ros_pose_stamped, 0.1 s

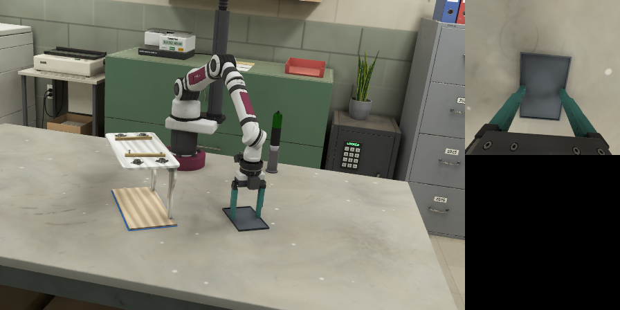R 393 308 15, 0 -1 -100, -51 86 -1, 70. Camera 1778 473 669, -94 -15 -32, -19 98 9
pose: {position: {x: 0.3932, y: 0.3084, z: 0.0154}, orientation: {x: 0.264, y: -0.965, z: 0.003, w: 0.000}}
gripper: {position: 0.0704}

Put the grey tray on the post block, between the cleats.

pose: {position: {x: 0.3932, y: 0.3085, z: 0.0209}, orientation: {x: 0.264, y: -0.965, z: 0.005, w: 0.000}}
gripper: {position: 0.0800}
